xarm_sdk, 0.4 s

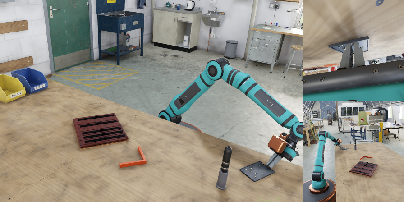R 420 759 24, 61 -36 -71, 51 86 -1, 6. Base. Camera 1671 808 858, -77 -47 -43, -54 84 5
arm.set_servo_cartesian([420.0, 758.5, 23.5, -179.3, 45.0, 150.0])
arm.set_gripper_position(47)
base.move(0.0, 0.0, 0.0)

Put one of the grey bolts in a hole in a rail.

arm.set_servo_cartesian([430.7, 734.8, 68.3, -179.1, 44.0, 152.4])
arm.set_gripper_position(49)
